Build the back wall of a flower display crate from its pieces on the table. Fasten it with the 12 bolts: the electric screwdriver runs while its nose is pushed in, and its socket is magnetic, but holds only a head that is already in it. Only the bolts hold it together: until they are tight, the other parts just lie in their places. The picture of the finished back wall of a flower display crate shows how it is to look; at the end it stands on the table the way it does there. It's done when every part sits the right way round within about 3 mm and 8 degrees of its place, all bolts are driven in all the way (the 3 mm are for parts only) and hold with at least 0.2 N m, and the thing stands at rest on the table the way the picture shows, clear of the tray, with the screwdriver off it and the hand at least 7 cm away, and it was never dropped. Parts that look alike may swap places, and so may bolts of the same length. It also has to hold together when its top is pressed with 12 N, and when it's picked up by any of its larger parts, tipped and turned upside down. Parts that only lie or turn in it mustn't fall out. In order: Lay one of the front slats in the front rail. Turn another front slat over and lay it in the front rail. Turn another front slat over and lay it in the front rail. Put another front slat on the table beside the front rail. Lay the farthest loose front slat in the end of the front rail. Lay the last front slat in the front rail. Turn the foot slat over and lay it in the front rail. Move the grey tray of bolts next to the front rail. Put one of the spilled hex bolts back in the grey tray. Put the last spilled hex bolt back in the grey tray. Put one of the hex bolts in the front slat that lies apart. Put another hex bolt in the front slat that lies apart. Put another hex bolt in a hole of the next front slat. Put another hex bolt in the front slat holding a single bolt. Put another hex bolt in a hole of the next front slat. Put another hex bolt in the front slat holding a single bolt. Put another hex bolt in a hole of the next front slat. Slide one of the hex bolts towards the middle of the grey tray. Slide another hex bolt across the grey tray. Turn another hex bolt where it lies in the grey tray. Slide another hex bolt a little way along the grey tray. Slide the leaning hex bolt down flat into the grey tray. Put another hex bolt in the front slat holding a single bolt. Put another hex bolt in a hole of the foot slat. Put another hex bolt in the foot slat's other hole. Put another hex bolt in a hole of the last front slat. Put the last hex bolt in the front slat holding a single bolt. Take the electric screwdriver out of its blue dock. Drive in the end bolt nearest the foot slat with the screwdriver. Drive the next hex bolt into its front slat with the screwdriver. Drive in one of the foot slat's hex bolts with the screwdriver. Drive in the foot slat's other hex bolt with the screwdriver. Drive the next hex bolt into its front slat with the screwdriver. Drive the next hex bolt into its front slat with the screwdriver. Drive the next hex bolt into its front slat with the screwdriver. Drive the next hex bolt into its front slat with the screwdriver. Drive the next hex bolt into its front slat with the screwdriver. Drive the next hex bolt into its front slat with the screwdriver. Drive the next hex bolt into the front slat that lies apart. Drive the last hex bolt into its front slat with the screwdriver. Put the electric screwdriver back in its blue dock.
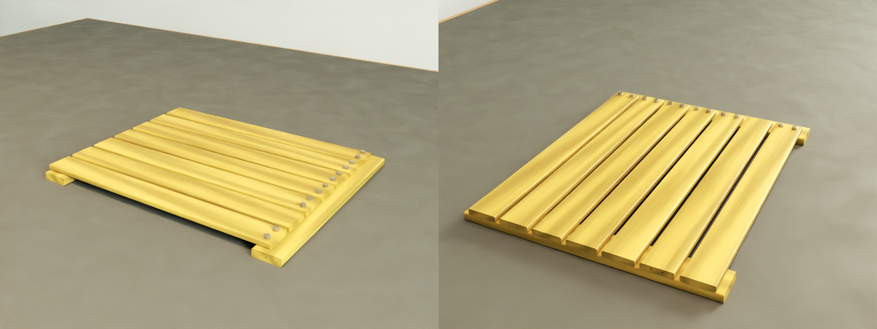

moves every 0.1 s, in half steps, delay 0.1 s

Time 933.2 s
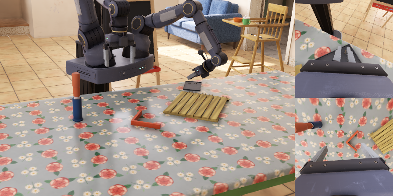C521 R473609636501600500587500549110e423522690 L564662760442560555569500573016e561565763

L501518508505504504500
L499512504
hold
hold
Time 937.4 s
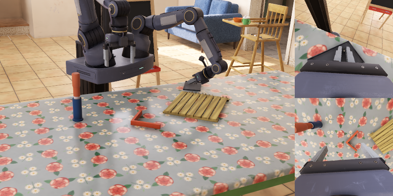C521 R473609636501600500587500549110e423522690 L564669760442557558570499571013e563574760

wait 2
L500498503
L499492504
L499486504
L499482502498500499500
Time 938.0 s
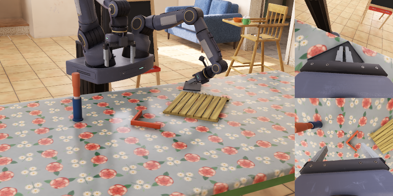C521 R473609636501600500587500549110e423522690 L564668761442557558570499571006e563574760

L497484500
L497490500
hold
hold
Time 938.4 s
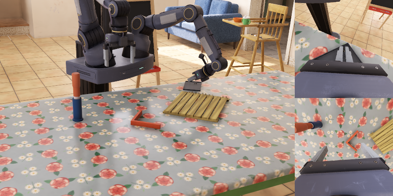C521 R473609636501600500587500549110e423522690 L564666761442557558570500571006e562571761

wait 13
L499498502
L498492499498498499500
L498488493495496496500
L495482484490490490500
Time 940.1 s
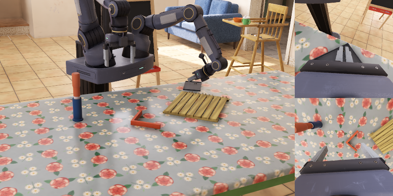C521 R473609636501600500587500549110e423522690 L564665760442558557570500572006e562570761

L490478473484484481500
L485476457477476471500
L481476444472470464500
L480478436469464458500
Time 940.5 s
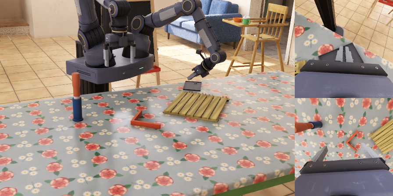C521 R473609636501600500587500549110e423522690 L562661755445571544561499579006e559560765

L482484433470462453500
L485486432473462448500
L487488436476462448500
L488492439480462446500
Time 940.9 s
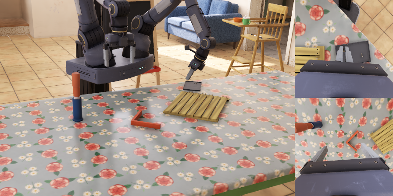C521 R473609636500600500587500549110e423522690 L558658740465593514538500592006e549542771

L488496439484462444500
L486500435488462442500
L486504435491464441500
L489510447496468445500
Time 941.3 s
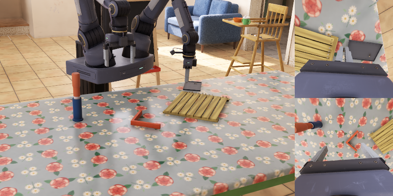C521 R473609636500600500587500549110e423522690 L556657727503600498511501599006e529532762

L490514456499470450500
L494516468500476463500
L497518478500484473500
L500520490501492486500
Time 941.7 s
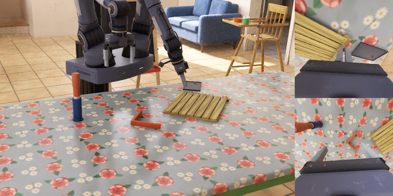C521 R472609636501600500587499549110e423522690 L554660717537593502490502600006e497540742

L498520496500496493500
L499514502
L499508502
hold
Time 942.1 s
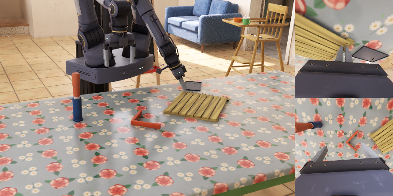C521 R473609636501600500587500549110e423522690 L554664715544590503486503599006e489547737

hold
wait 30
L498500503
L498502503
L500504503
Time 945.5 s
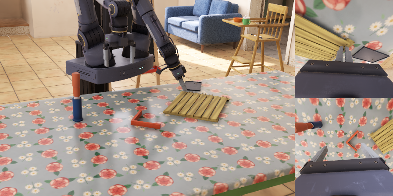C521 R472609636501600500587500549110e423522690 L553664715544590503487503599006e489547737

hold
hold
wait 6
L500502503
L500506503
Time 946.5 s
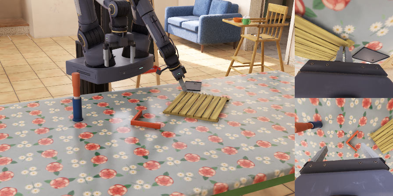C521 R472609636501600500587500549110e423522690 L553665715544590503487503599006e490548737

L499506502
L498506503
L500498503
hold
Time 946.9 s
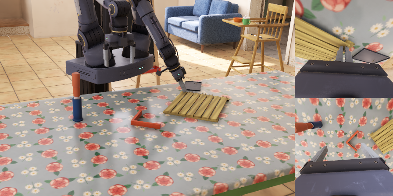C521 R472609636501600500587499549110e423522690 L553666715544590503487503599006e490549736

hold
hold
hold
hold
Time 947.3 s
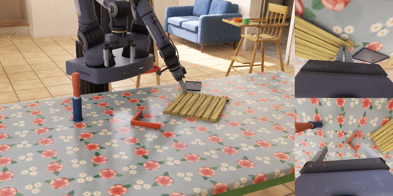C521 R472609636501600500587500549110e423522690 L553666715544590503487503599006e490548736

hold
hold
hold
hold
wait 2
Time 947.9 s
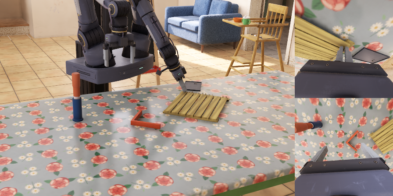C521 R472609636501600500587500549110e423522690 L553666715544590503487503599006e490548736

hold
hold
hold
hold
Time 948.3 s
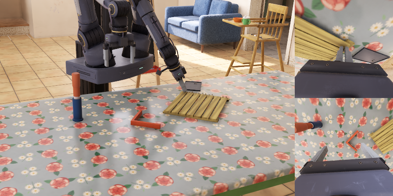C521 R472609636501600500587500549110e423522690 L553666715544590503487503599006e490548736

hold
hold
hold
hold
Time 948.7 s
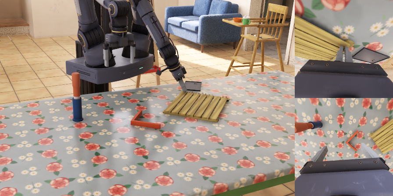C521 R472609636501600500587500549110e423522690 L553666715544590503487503599006e490548736

hold
hold
hold
hold
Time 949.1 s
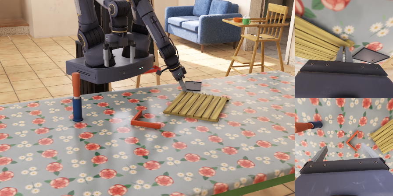C521 R472609636501600500587500549110e423522690 L553666715544590503487503599006e490548736

L499498504
L499496504
L500496503
hold
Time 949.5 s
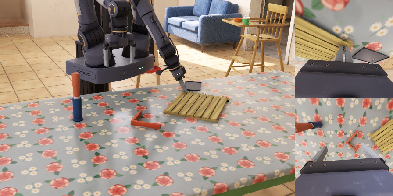C521 R472609636501600500587500549110e423522690 L553665715544590503487503599006e490548736

hold
L499500502
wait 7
L500498500
hold
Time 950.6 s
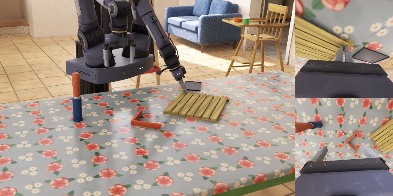C521 R472609636501600500587500549110e423522690 L553665715544590503487503599006e490548736

hold
L500498503
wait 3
L500500503
L500502503
L500504503
L500506503
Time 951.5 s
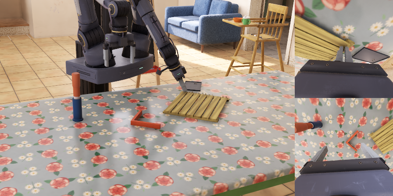C521 R472609636501600500587500549110e423522690 L554665715544590503487503599006e490548736

L500506503
L500500503
hold
hold
